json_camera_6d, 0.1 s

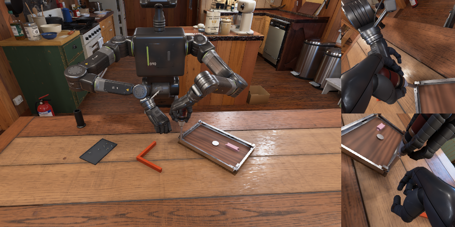R -37 89 967, 6 80 59, 72 38 -58, 4, tips 17 33 106, 18 61 107, 6 43 74, -10 41 66, -21 39 60. L 50 26 906, 5 84 54, 95 13 -29, 26, tips 15 -25 124, 24 -64 125, 7 -67 124, -11 -44 56, -22 -42 51. Base. Camera 658, 0 -84 -54
{"right": {"position": [-0.037, 0.089, 0.967], "rotation": [0.689, -0.459, 0.560, 0.722, 0.376, -0.580], "gripper": 0.004, "thumb": [0.017, 0.033, 0.106], "index": [0.018, 0.061, 0.107], "middle": [0.006, 0.043, 0.074], "ring": [-0.010, 0.041, 0.066], "little": [-0.021, 0.039, 0.060]}, "left": {"position": [0.050, 0.026, 0.906], "rotation": [0.318, -0.523, 0.791, 0.947, 0.131, -0.295], "gripper": 0.026, "thumb": [0.015, -0.025, 0.124], "index": [0.024, -0.064, 0.125], "middle": [0.007, -0.067, 0.124], "ring": [-0.011, -0.044, 0.056], "little": [-0.022, -0.042, 0.051]}, "base": [0.000, 0.000, 0.000]}

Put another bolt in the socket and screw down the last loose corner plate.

{"right": {"position": [-0.037, 0.089, 0.967], "rotation": [0.689, -0.460, 0.560, 0.723, 0.376, -0.580], "gripper": 0.005, "thumb": [0.018, 0.032, 0.107], "index": [0.018, 0.061, 0.107], "middle": [0.006, 0.043, 0.073], "ring": [-0.010, 0.041, 0.065], "little": [-0.021, 0.039, 0.060]}, "left": {"position": [0.050, 0.025, 0.905], "rotation": [0.322, -0.522, 0.790, 0.946, 0.133, -0.297], "gripper": 0.010, "thumb": [0.011, -0.054, 0.113], "index": [0.022, -0.056, 0.123], "middle": [0.006, -0.053, 0.119], "ring": [-0.010, -0.044, 0.056], "little": [-0.021, -0.042, 0.051]}, "base": [0.000, 0.000, 0.000]}
